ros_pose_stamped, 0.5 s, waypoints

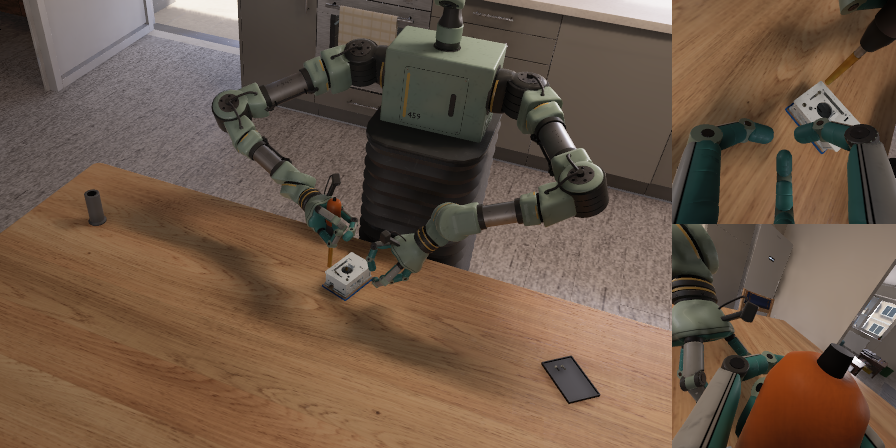R 526 -62 207, 61 79 2, 79 -61 -11, 0, tips 0 0 136, -14 -15 80, 1 -1 86. L 494 2 87, 22 -62 -75, -48 -74 47, 26, tips 0 21 132, 18 -11 132, -18 -10 133. Base. Camera 1637 313 1158, -74 -27 -61, -37 93 4
right_pose: {position: {x: 0.5259, y: -0.0622, z: 0.2075}, orientation: {x: -0.643, y: -0.272, z: -0.625, w: 0.348}}
right_gripper: {position: 0.0000}
right_thumb: {thumb_x: 0.0000, thumb_y: 0.0001, thumb_z: 0.1358}
right_index: {index_x: -0.0143, index_y: -0.0153, index_z: 0.0803}
right_middle: {middle_x: 0.0012, middle_y: -0.0013, middle_z: 0.0856}
left_pose: {position: {x: 0.4936, y: 0.0019, z: 0.0875}, orientation: {x: 0.913, y: -0.202, z: 0.189, w: 0.299}}
left_gripper: {position: 0.0258}
left_thumb: {thumb_x: 0.0000, thumb_y: 0.0209, thumb_z: 0.1323}
left_index: {index_x: 0.0179, index_y: -0.0107, index_z: 0.1324}
left_middle: {middle_x: -0.0182, middle_y: -0.0102, middle_z: 0.1327}
base: {forward: 0.0000, left: 0.0000, turn_left: 0.000}

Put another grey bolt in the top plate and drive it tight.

right_pose: {position: {x: 0.5257, y: -0.0600, z: 0.2045}, orientation: {x: -0.646, y: -0.275, z: -0.620, w: 0.351}}
right_gripper: {position: 0.0016}
right_thumb: {thumb_x: 0.0000, thumb_y: 0.0002, thumb_z: 0.1357}
right_index: {index_x: 0.0207, index_y: 0.0027, index_z: 0.0213}
right_middle: {middle_x: -0.0134, middle_y: 0.0127, middle_z: 0.0197}
left_pose: {position: {x: 0.4943, y: 0.0027, z: 0.0844}, orientation: {x: 0.910, y: -0.209, z: 0.195, w: 0.300}}
left_gripper: {position: 0.0256}
left_index: {index_x: 0.0185, index_y: -0.0099, index_z: 0.1330}
left_middle: {middle_x: -0.0183, middle_y: -0.0102, middle_z: 0.1326}
base: {forward: -0.0001, left: 0.0005, turn_left: 0.000}
